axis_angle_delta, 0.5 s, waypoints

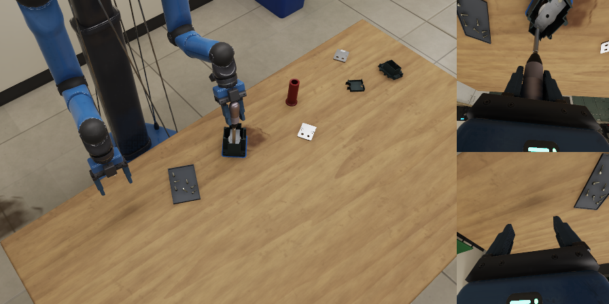R 444 -291 157, 20 -4 -98, 17 98 0, 80. L 512 143 212, 45 -12 -89, 26 97 0, 39. Base. Camera 1246 -477 1359, -45 37 -81, 63 77 -1

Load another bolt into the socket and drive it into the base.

right position: 0.0 0.0 0.0
left position: 0.1 0.0 -0.3; rotation: 0.41 0.59 -0.69 0.1; gripper: 0.1
